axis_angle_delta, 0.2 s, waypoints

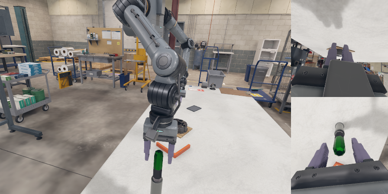R 396 -689 204, 0 1 -100, -96 -28 -1, 60. L 259 125 64, 9 -68 -72, 99 14 0, 18. Base. Camera 525 -1080 549, -40 85 -34, 90 43 4

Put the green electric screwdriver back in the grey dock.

right position: -0.1 -0.1 3.4; rotation: 0.41 0.85 0.34 0.2
left position: 0.0 0.0 0.0
base: 0.0 0.0 0.0
